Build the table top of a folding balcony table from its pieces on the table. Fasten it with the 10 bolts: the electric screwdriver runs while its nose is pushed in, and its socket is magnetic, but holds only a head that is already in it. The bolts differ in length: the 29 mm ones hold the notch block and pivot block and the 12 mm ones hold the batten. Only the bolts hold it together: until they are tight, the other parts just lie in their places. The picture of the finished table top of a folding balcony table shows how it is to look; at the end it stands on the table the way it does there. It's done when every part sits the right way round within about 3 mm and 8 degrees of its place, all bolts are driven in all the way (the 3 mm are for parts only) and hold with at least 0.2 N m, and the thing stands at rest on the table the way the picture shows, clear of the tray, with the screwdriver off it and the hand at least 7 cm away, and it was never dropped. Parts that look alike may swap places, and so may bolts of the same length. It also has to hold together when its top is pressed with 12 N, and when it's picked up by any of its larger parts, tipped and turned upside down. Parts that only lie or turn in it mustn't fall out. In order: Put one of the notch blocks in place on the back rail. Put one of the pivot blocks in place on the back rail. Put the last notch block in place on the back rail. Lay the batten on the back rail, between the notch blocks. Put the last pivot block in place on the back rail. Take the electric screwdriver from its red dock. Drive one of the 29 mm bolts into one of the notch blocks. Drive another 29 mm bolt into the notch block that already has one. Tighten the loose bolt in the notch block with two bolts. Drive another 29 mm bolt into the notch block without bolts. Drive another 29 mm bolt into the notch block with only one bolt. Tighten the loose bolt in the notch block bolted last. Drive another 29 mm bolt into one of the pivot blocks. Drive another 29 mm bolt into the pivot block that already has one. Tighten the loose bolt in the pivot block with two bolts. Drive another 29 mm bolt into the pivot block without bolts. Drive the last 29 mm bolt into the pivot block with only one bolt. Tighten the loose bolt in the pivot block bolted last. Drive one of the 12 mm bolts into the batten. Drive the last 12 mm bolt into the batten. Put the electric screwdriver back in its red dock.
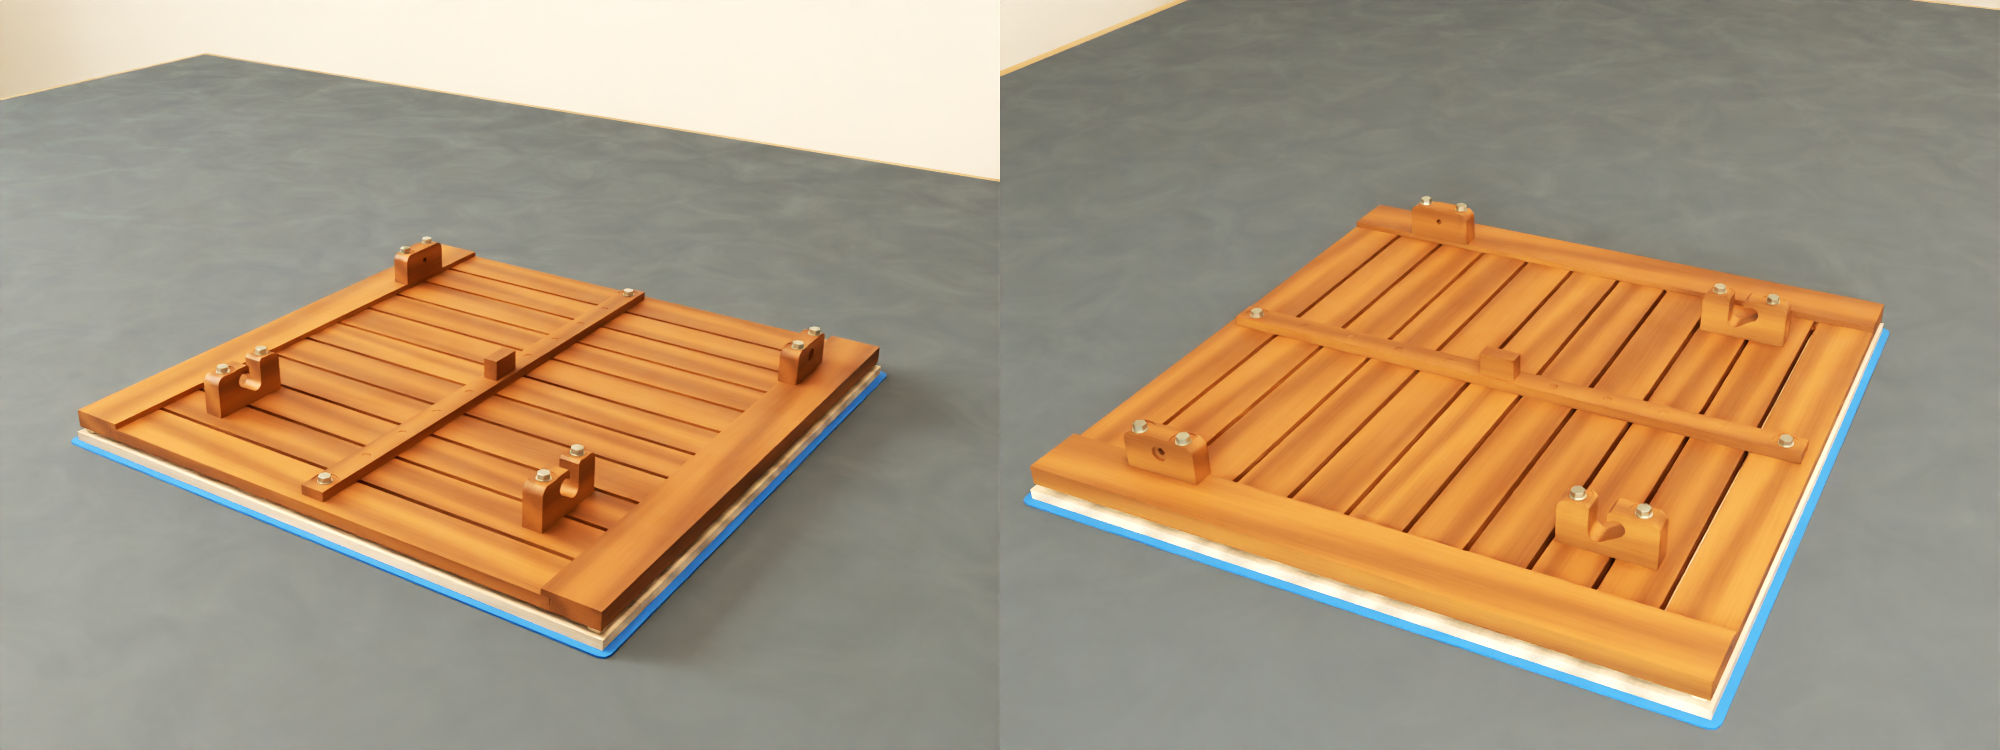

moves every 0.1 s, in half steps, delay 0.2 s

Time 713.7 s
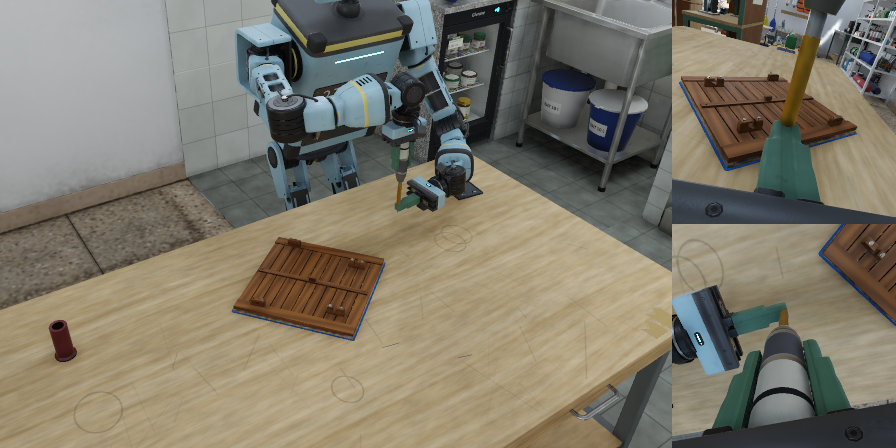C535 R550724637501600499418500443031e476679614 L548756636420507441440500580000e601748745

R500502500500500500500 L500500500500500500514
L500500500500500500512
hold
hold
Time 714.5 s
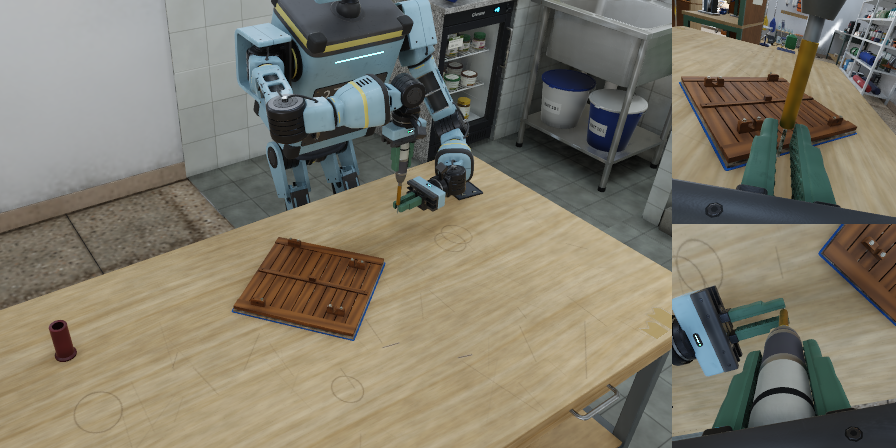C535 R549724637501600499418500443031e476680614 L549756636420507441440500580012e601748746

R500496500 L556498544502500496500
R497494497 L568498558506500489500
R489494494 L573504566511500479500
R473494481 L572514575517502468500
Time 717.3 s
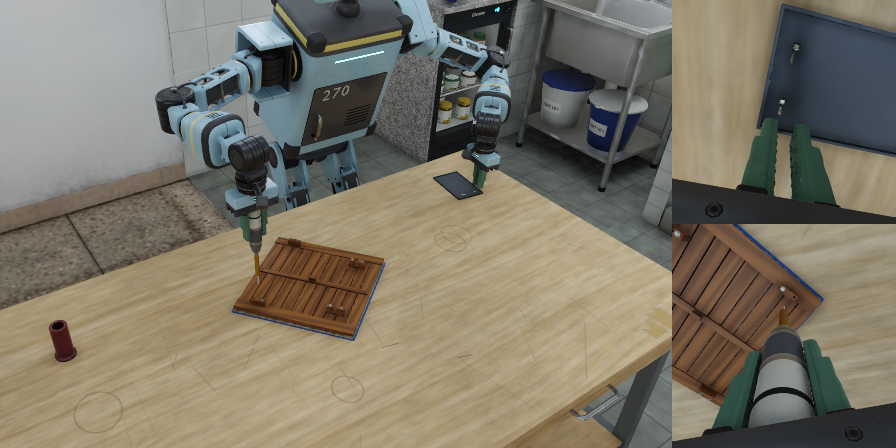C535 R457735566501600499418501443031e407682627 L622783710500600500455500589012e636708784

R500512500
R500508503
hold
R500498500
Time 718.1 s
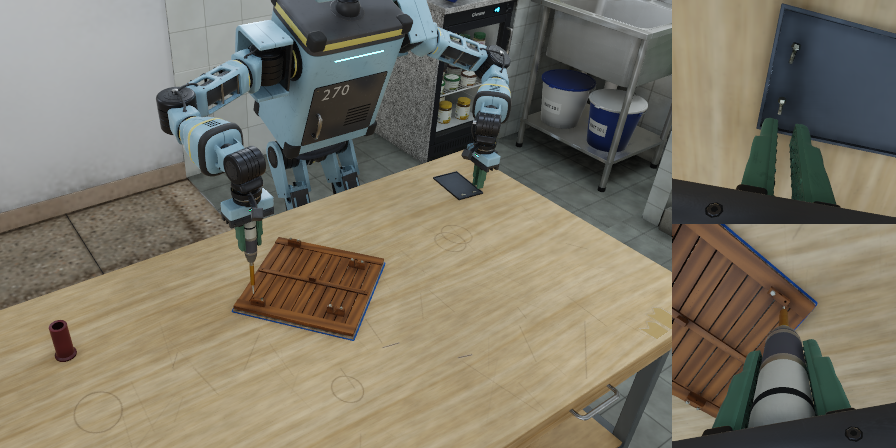C535 R456739565501600500418500443031e408682627 L622783710500600500455500589012e635708784

hold
hold
hold
hold
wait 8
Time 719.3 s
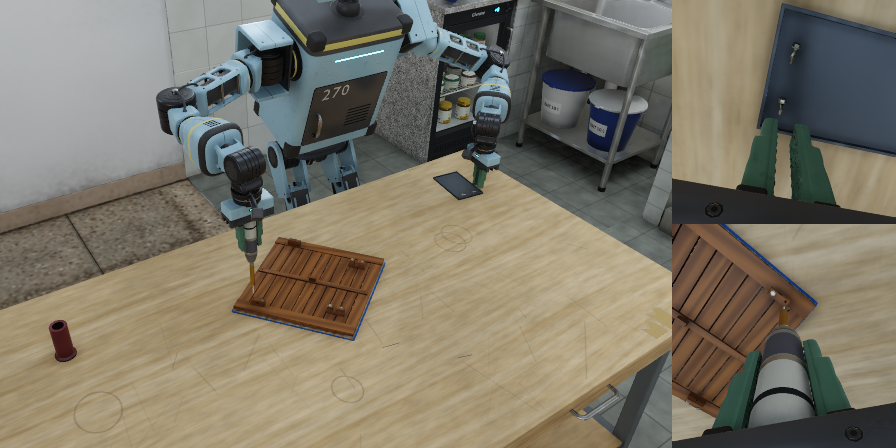C535 R456739565501600500418500443031e408682627 L622783711500600500455500589012e635708784

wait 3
R500500497
R500504494
R499504493
R499504496
R499504499
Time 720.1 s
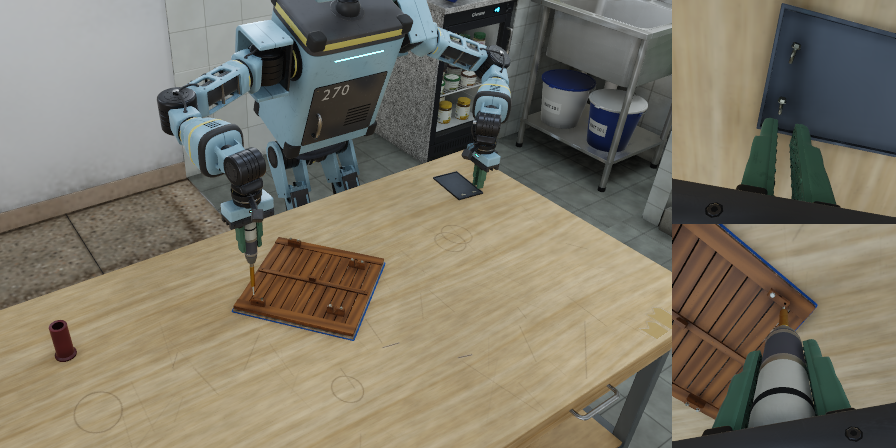C535 R456740564501600500418500443031e409682626 L622783711500600500455500589012e635708784

R499504501
R499504501
R500504500
R499504499
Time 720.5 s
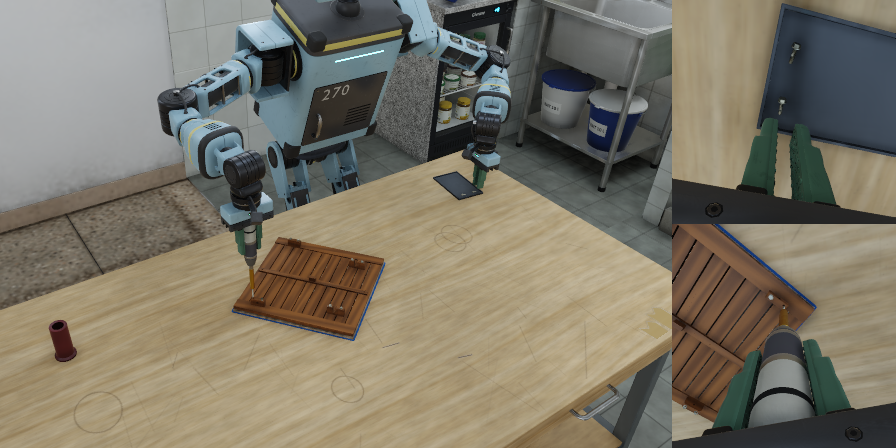C535 R456741564501600500418500443031e408683626 L622783711500600500455500589012e635708784

R501504499
R501506499
R500508500
R500498500
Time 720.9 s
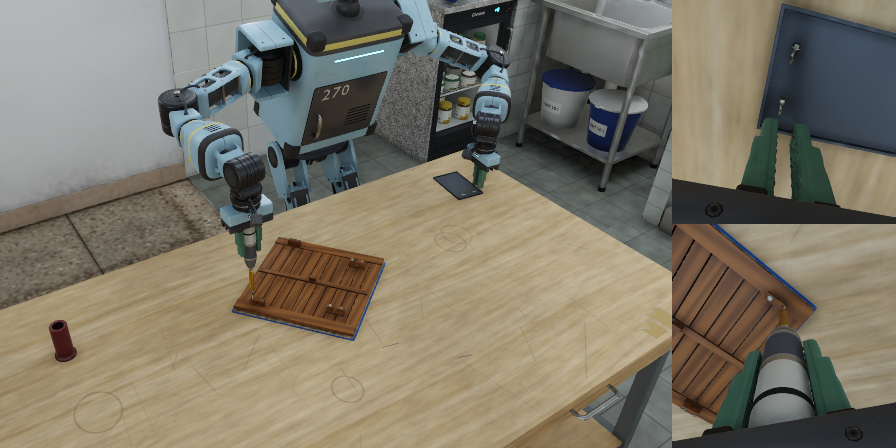C535 R456742564501600500418500443031e409683626 L622783711500600500455500589012e635708784

hold
hold
hold
hold
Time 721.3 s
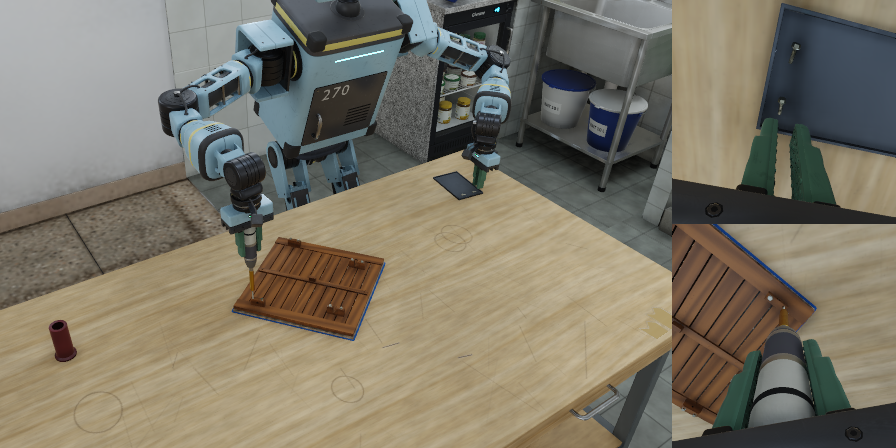C535 R456742564501600500418500443031e409683626 L622783710500600500455500589012e635708784

hold
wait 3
R500496500
R499496501
R499496501
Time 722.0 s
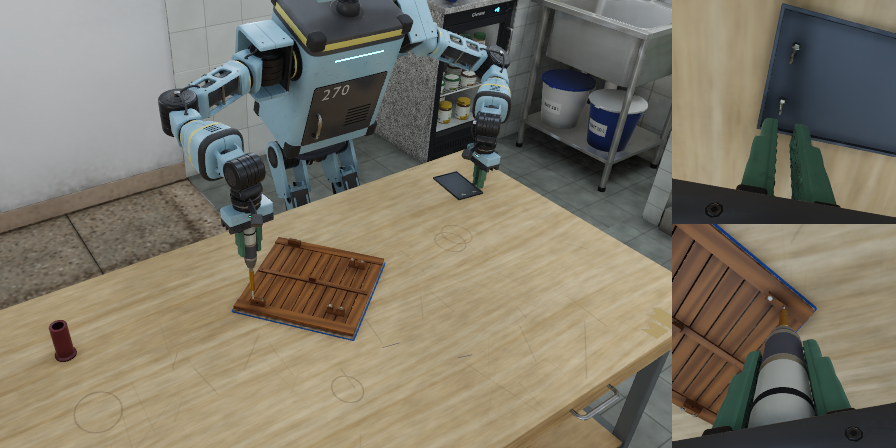C535 R456742564501600500418500443031e409683626 L622783710500600500455500589012e635708784

R500496503
R500500503
R500502503
R500504500
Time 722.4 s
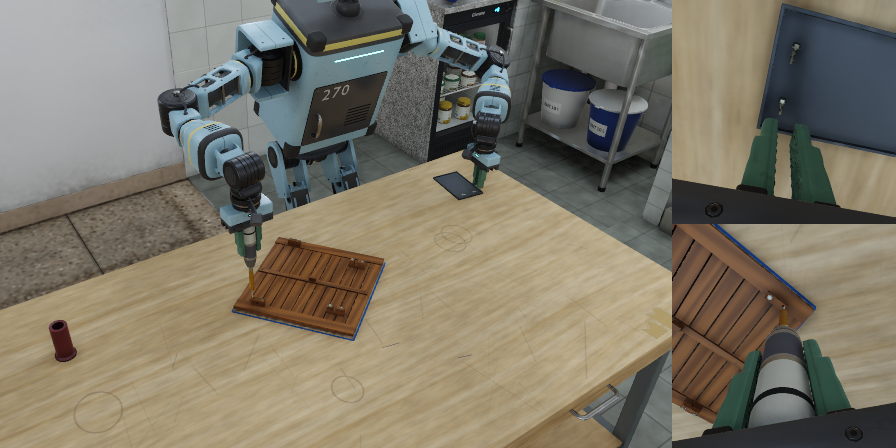C535 R456742564501600500418500443031e408683626 L622783711500600500455500589012e635708784

R501504499
R500498500
hold
hold
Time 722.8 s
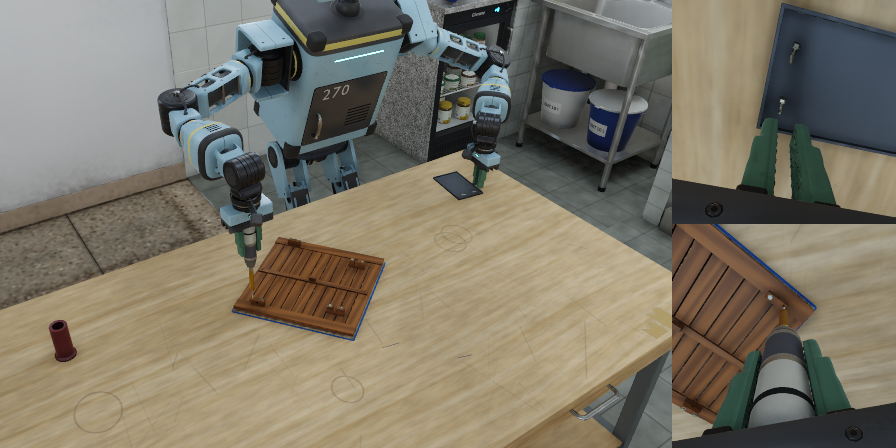C535 R456742564501600500418500443031e409683626 L622783711500600500455500589012e635708784

hold
hold
hold
hold
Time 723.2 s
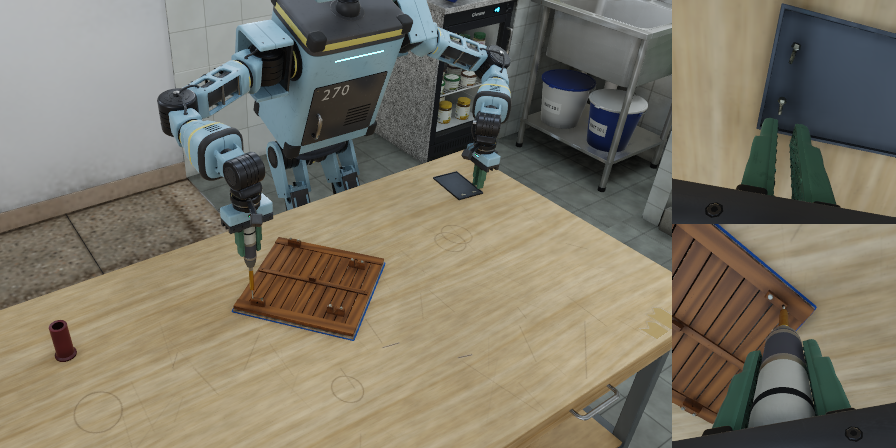C535 R456742564501600500418500443031e408683626 L622783711500600500455500589012e635708784

hold
hold
hold
R501498499
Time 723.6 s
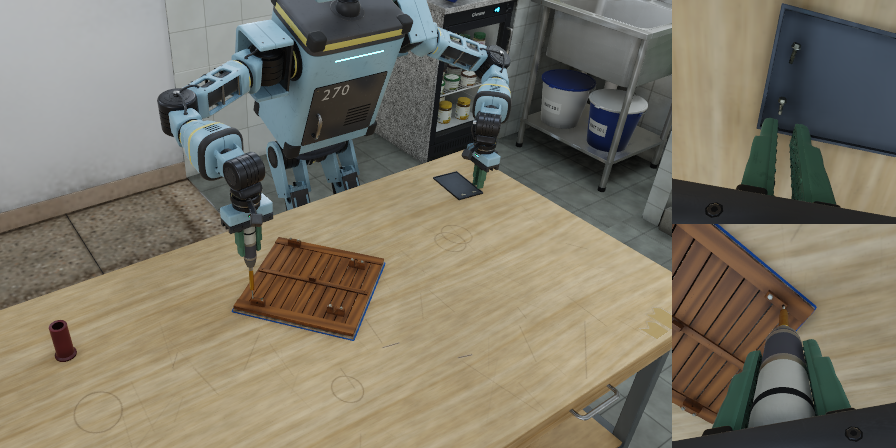C535 R456742564501600500418500443031e408683626 L622783711500600500455500589012e635708784

R501496499
R501496499
R500498497
R499500499
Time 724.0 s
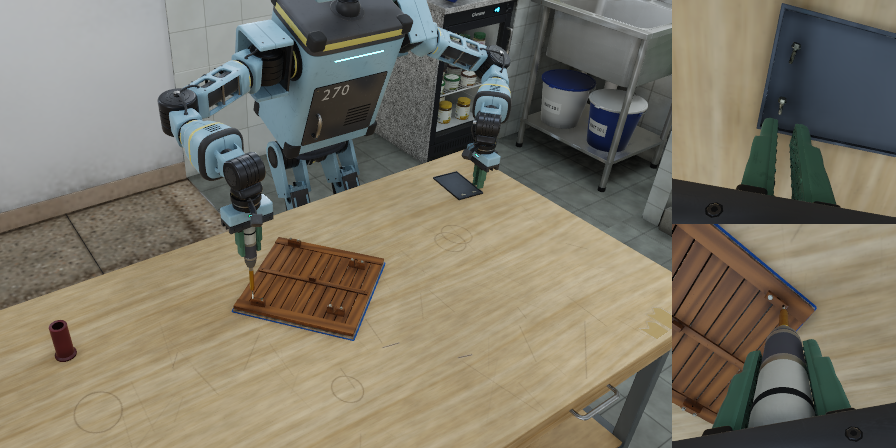C535 R456742564501600500418500443031e409683626 L622783710500600500455500589012e635708784

R500502500
R500504503
R500506503
R500498500
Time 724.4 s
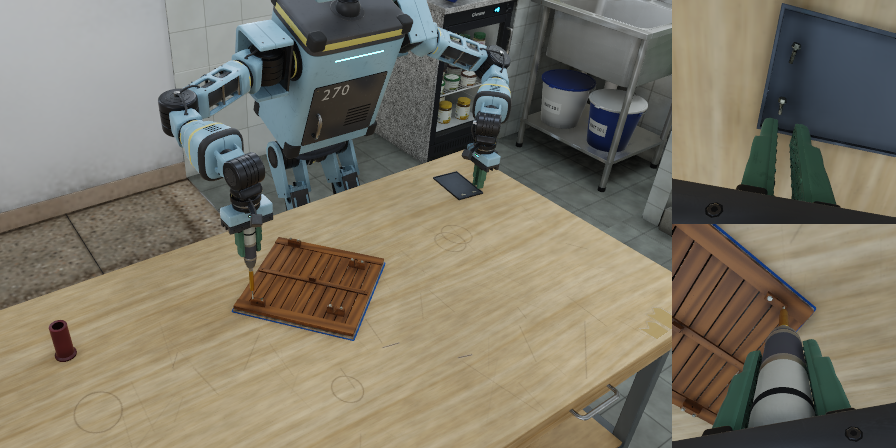C535 R456742564501600499418500443031e409683626 L622783711500600500455500589012e635708784

hold
hold
hold
hold
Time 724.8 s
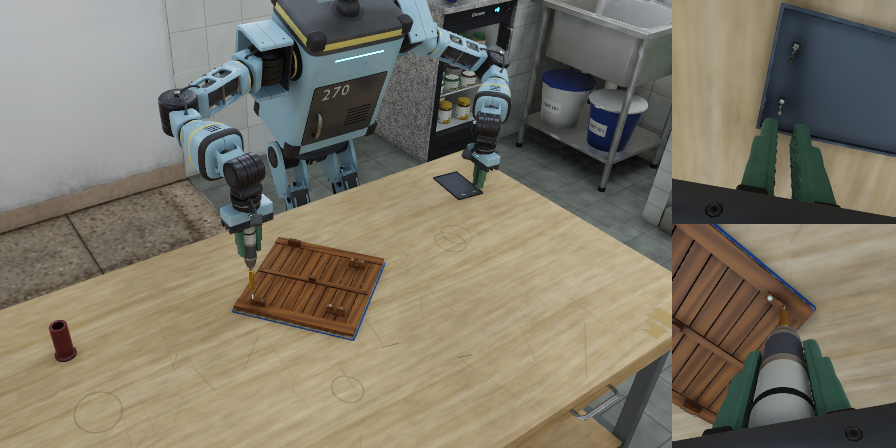C535 R456742564501600500418500443031e409683626 L622783710500600500455500589012e635708784

hold
hold
hold
hold
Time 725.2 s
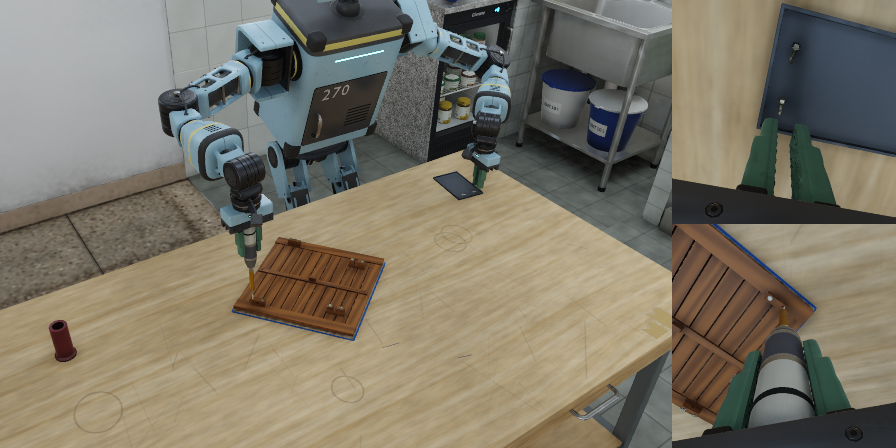C535 R456742564501600500418500443031e409683626 L622783710500600500455500589012e635708784

hold
R499496501
hold
R501494501
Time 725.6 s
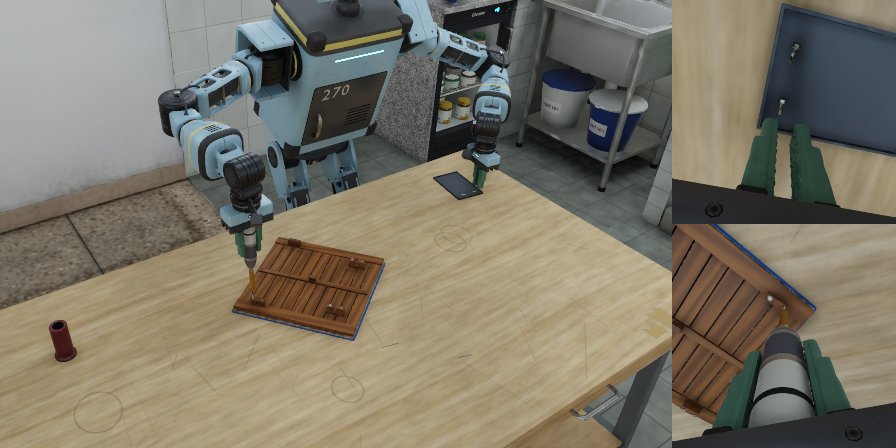C535 R456742564501600500418500443031e409683626 L622783710500600500455500589012e635708784

R501496501
R501498501
R499502501
R499504501
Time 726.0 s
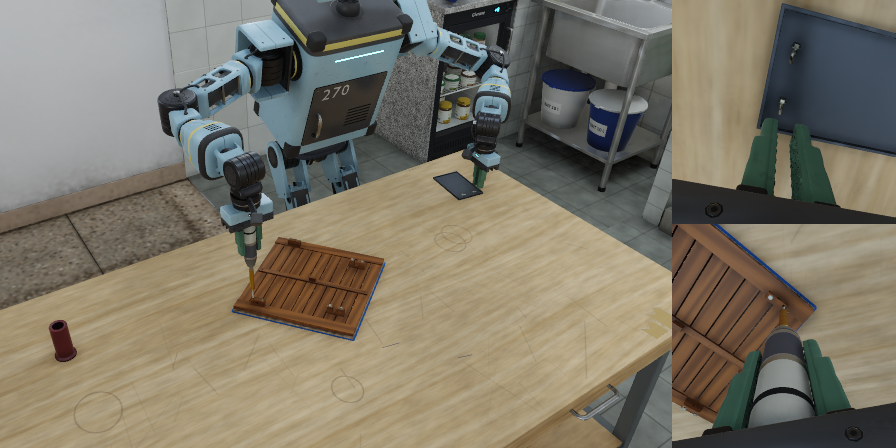C535 R456742564501600500418500443031e409683626 L622783711500600500455500589012e635708784

R500506500
R500508500
R500498500
hold
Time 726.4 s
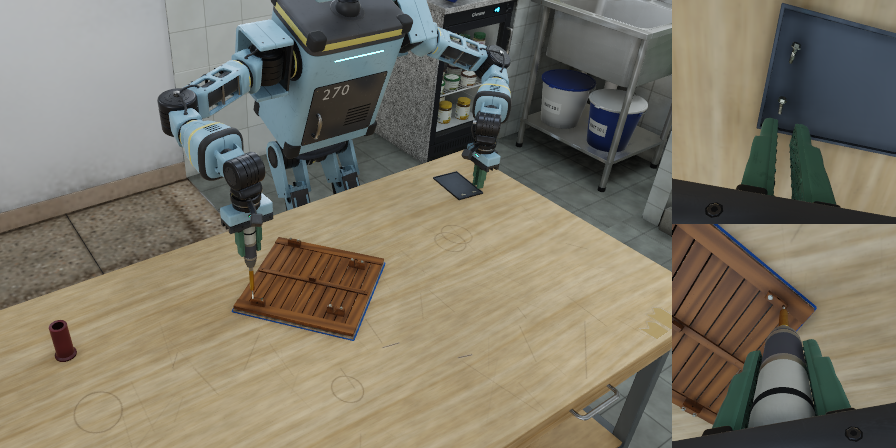C535 R456742564501600499418500443031e409683626 L622783711500600500455500589012e635708784

hold
hold
hold
hold
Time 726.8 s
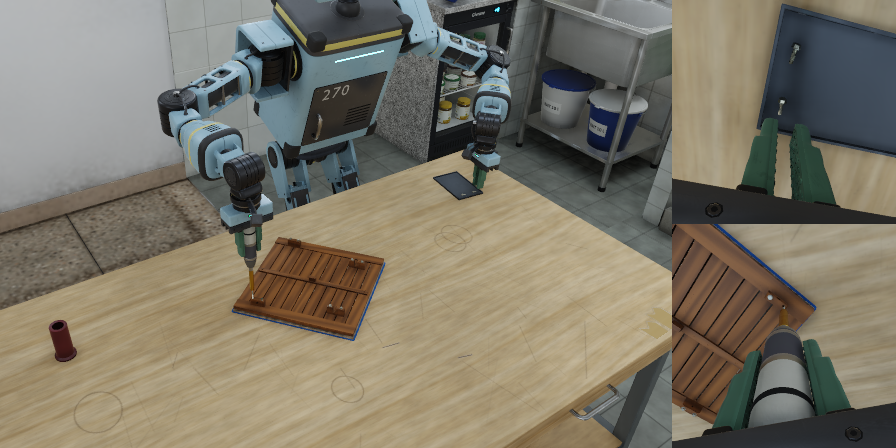C535 R456742564501600500418500443031e409683626 L622783710500600500455500589012e635708784

hold
hold
hold
hold
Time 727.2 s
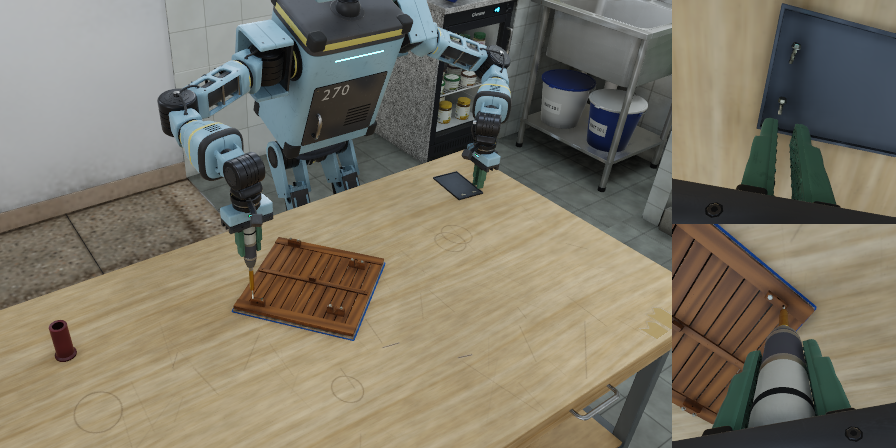C535 R456742564501600500418500443031e408683626 L622783710500600500455500589012e635708784

hold
R500496500
hold
R501496499
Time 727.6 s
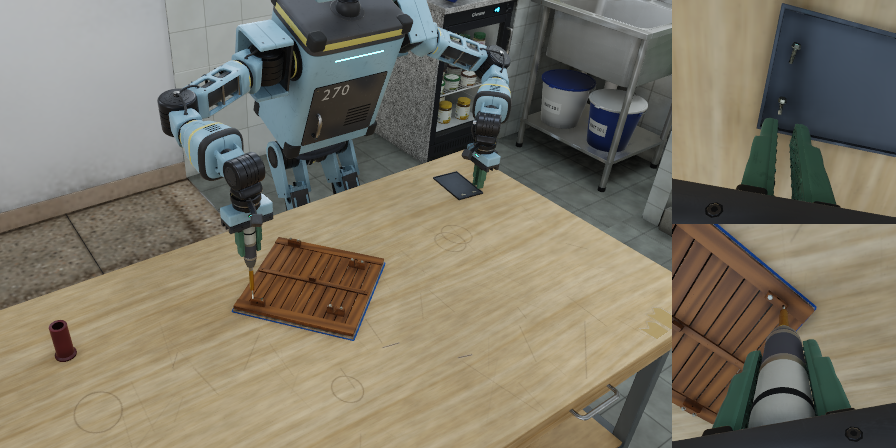C535 R456742564501600500418500443031e408683626 L622783711500600500455500589012e635708784

R501498499
R501502499
R500504500
R501504501
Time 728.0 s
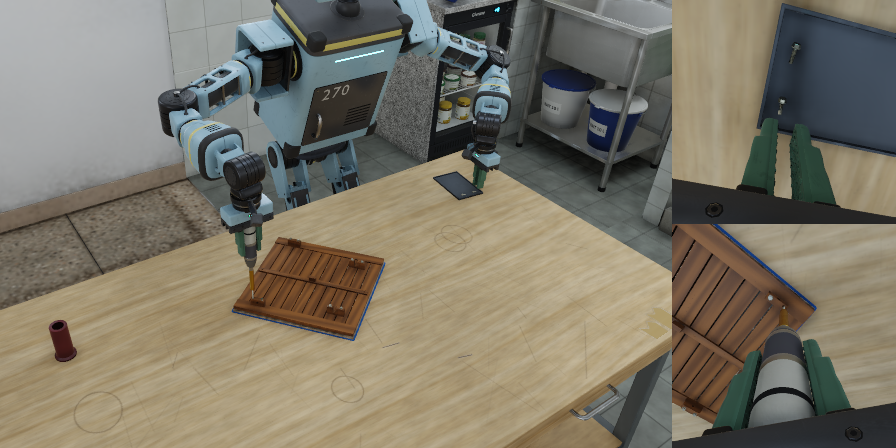C535 R456742564501600500418500443031e409683626 L622783711500600500455500589012e635708784

R500506500
R500508500
R499510501
R499510501
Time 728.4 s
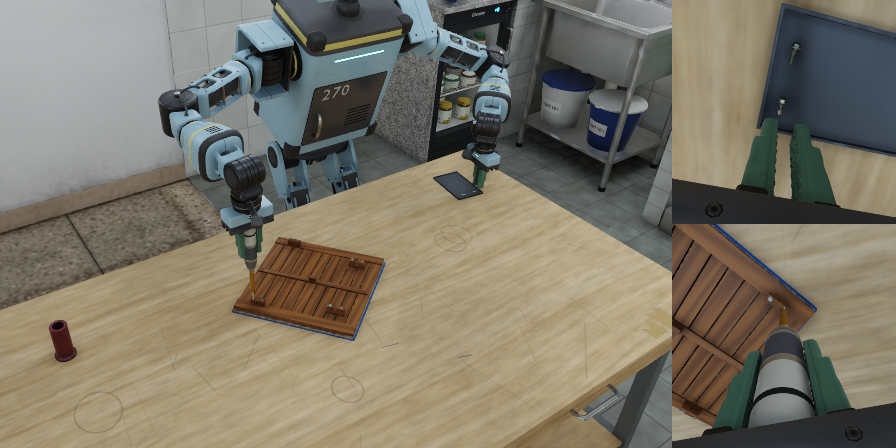C535 R456744564501600500418500443031e409684626 L622783711500600500455500589012e635708784

R499508501
R500506500
R500506500
R500506500
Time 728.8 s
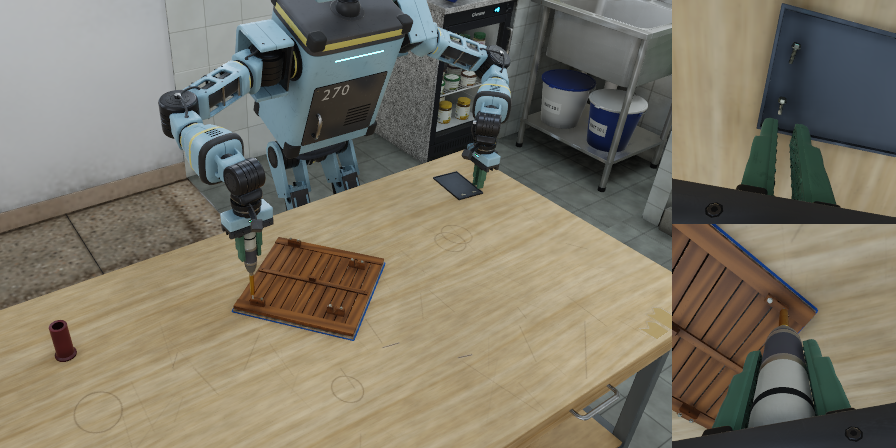C535 R456746564501600500418501443031e409684626 L622783711500600500455500589012e635708784

R500504500
R500504500
R500504500
R499504501
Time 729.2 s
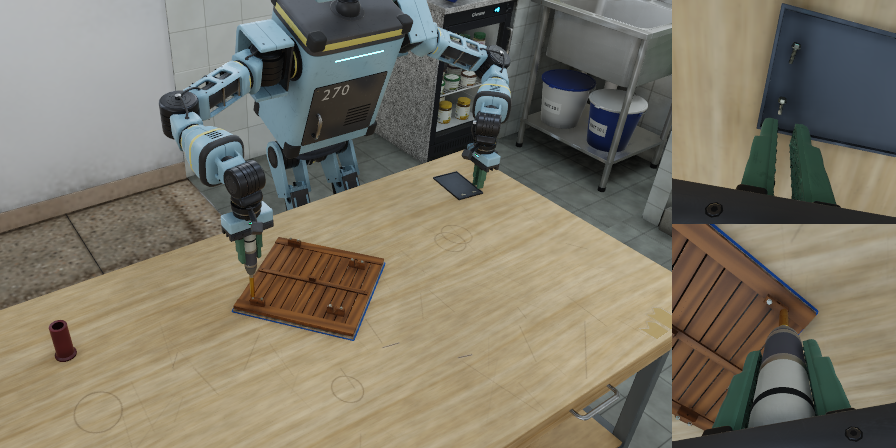C535 R456747564501600500418500443031e409685626 L622783711500600500455500589012e635708784

R500498500
hold
R500498500
hold
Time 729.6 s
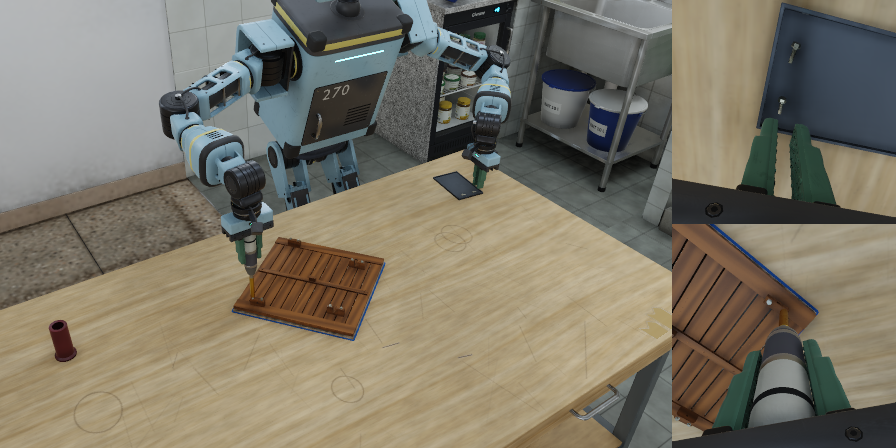C535 R456747564501600500418501443031e409685626 L622783711500600500455500589012e635708784

hold
hold
hold
hold
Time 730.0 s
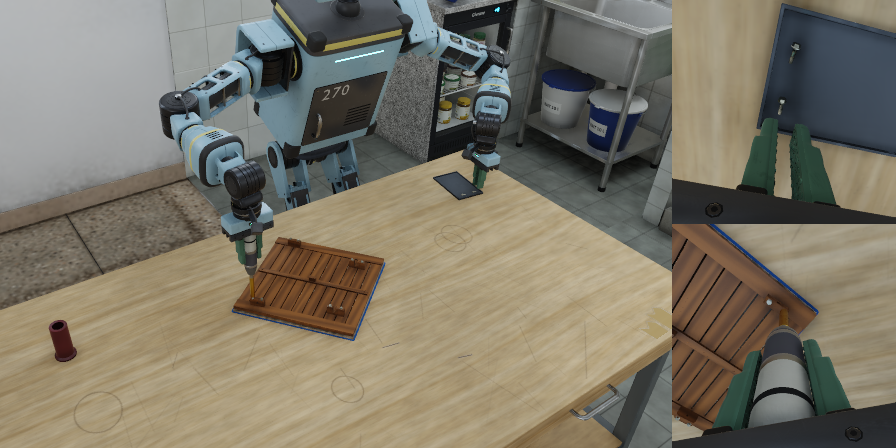C535 R456747564501600500418500443031e409685626 L622783711500600500455500589012e635708784

hold
hold
hold
hold
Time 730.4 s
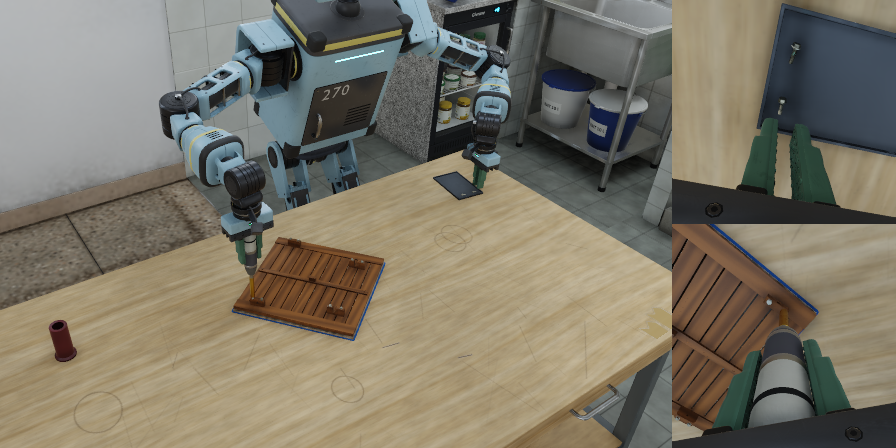C535 R456747564501600500418501443031e409685626 L622783710500600500455500589012e635708784

hold
hold
hold
hold
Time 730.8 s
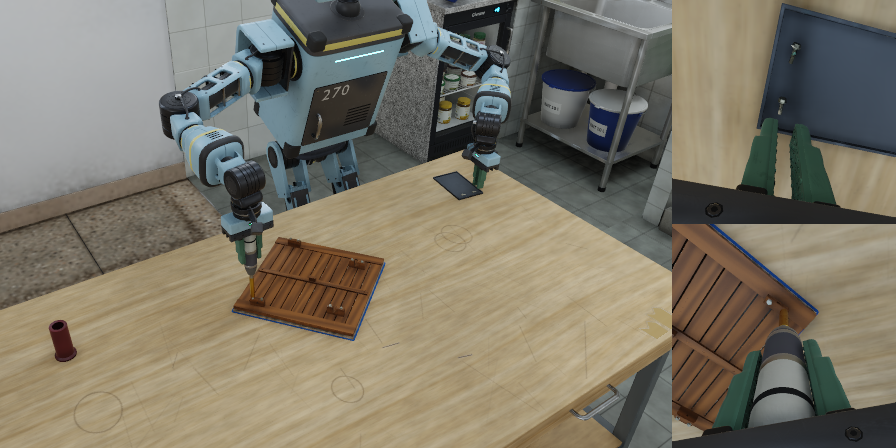C535 R456747564501600500418501443031e409685626 L622783711500600500455500589012e635708784

hold
hold
hold
hold
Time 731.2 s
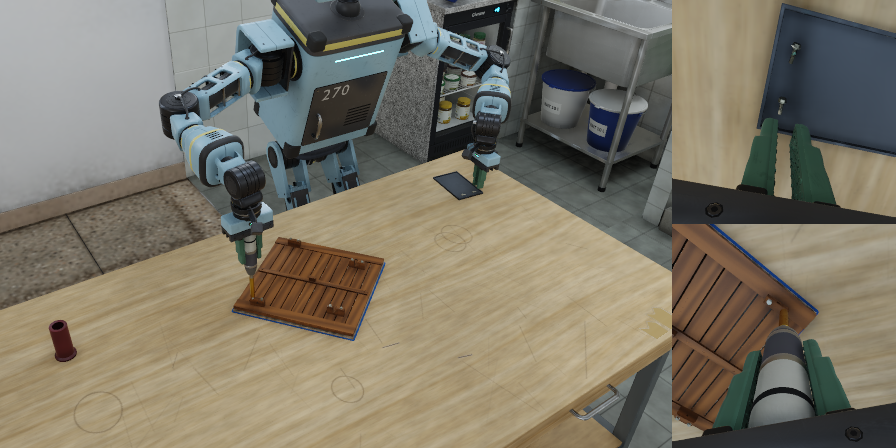C535 R456747564501600500418501443031e409685626 L622783711500600500455500589012e635708784

R500500500
R501502501
hold
hold
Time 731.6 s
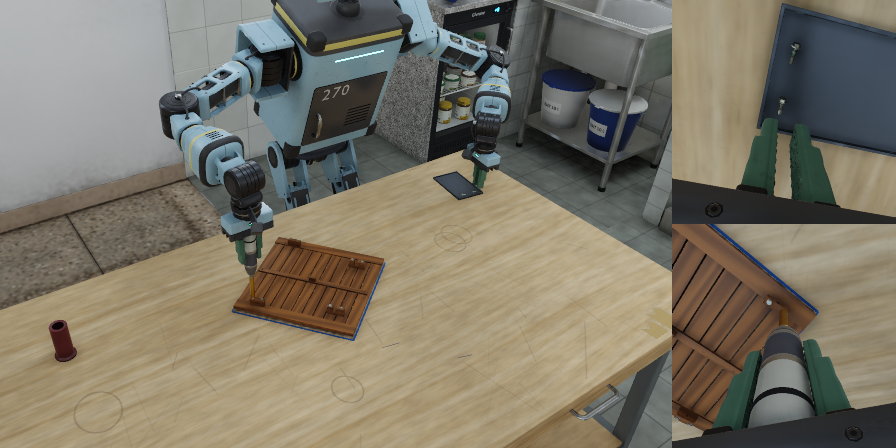C535 R456747564501600499418500443031e409685626 L622783711500600500455500589012e635708784

R500502503
R498502504
R497500503
R497500500
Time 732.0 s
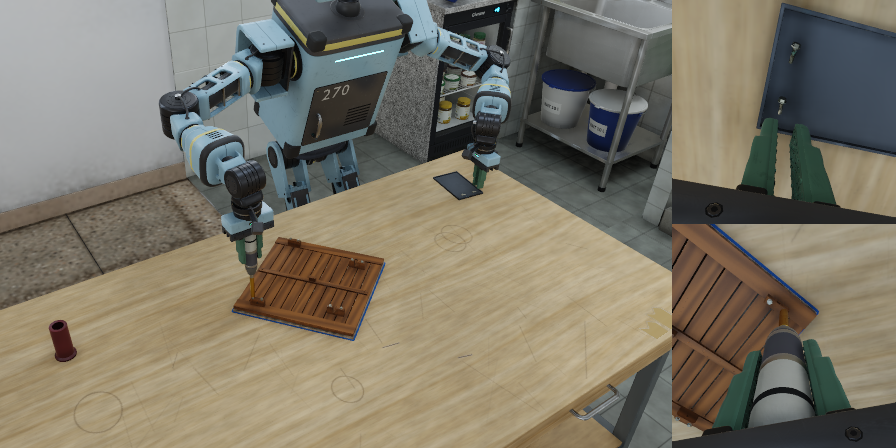C535 R456747564501600499418500443031e409685626 L622783711500600500455500589012e635708784

R497500497
hold
R500500497
hold
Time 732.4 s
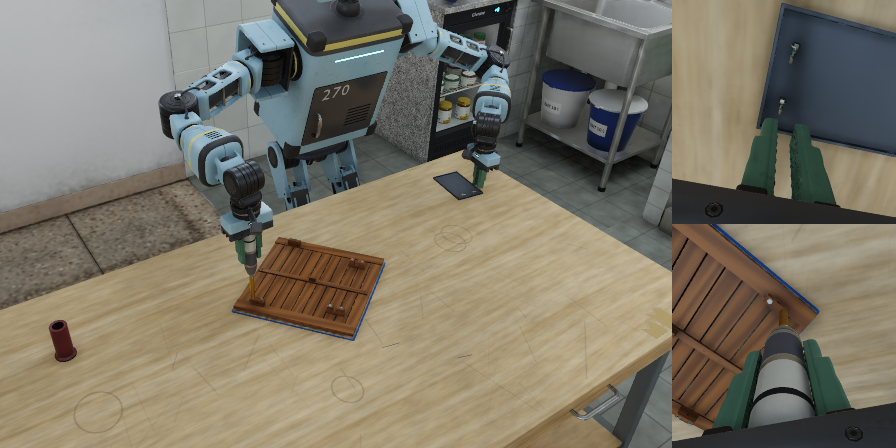C535 R455747564501600500418501443031e409685626 L622783711500600500455500589012e635708784

R501498499
R503498500
R504500502
R503500503
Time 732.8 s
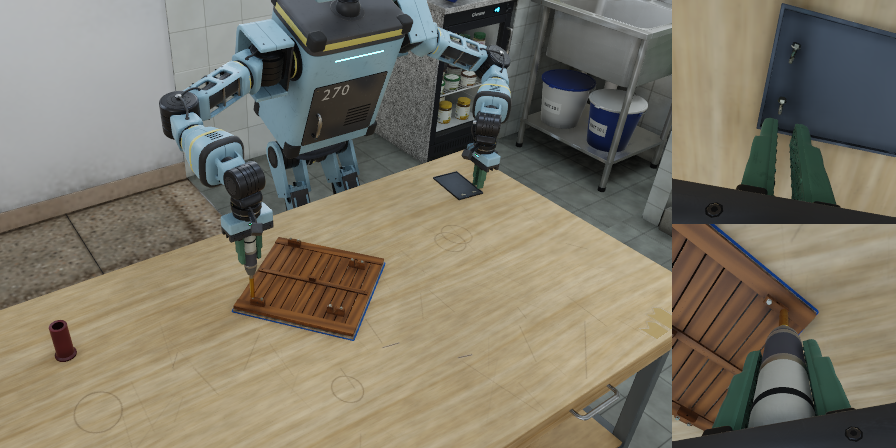C535 R456747564501600500418501443031e409685626 L622783710500600500455500589012e635708784

R498500504
R497500503
R496500501
R496500498
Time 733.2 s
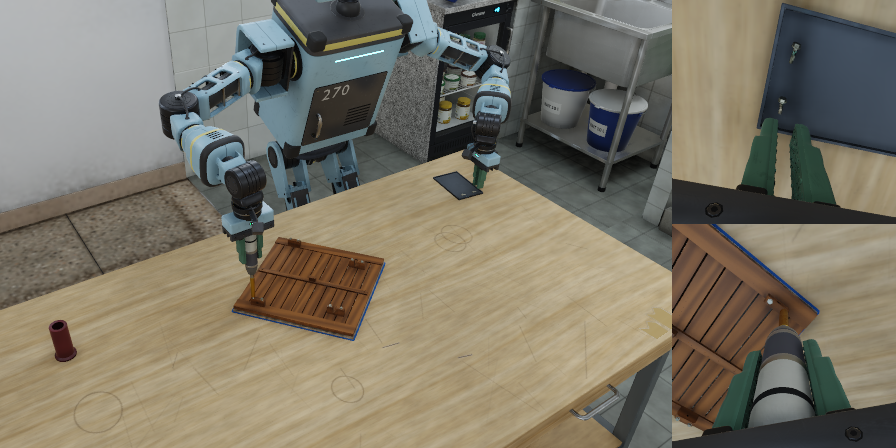C535 R456747564501600499418500443031e409685626 L622783711500600500455500589012e635708784

hold
R499500499
R501500499
hold
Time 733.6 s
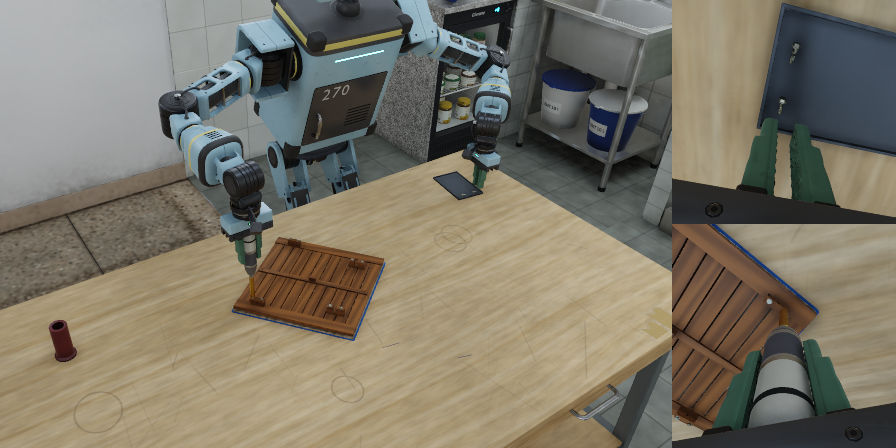C535 R455747564501600500418501443031e409685626 L622783711500600500455500589012e635708784

hold
hold
hold
Re501548507
hold
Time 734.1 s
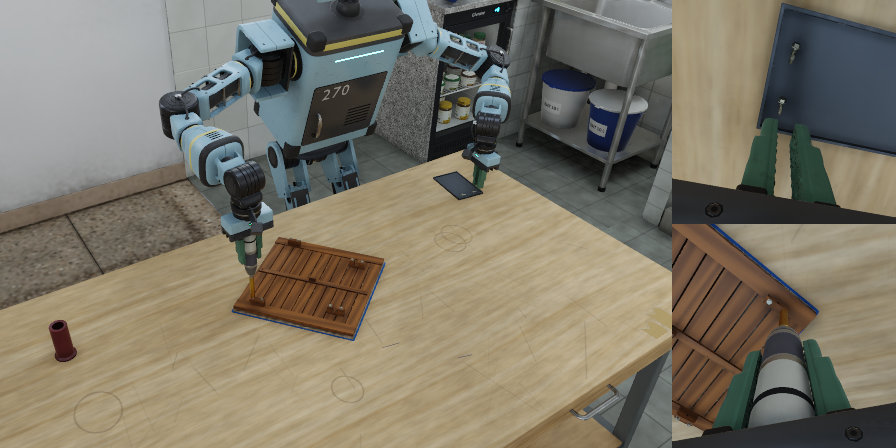C535 R456747564501600500418501443031e409685626 L622783711500600500455500589012e635708784

hold
R497502500
R499504501
R499506501
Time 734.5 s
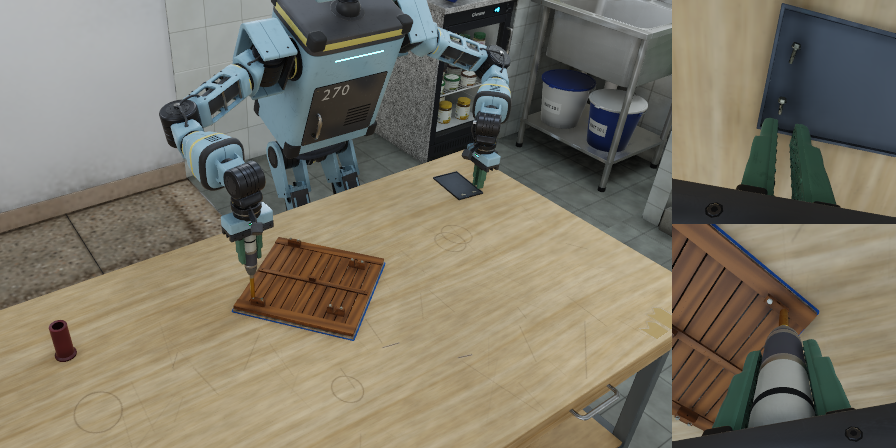C535 R456747564501600500418501443031e409691627 L622783711500600500455500589012e635708784

R499510501
R499514499
hold
hold
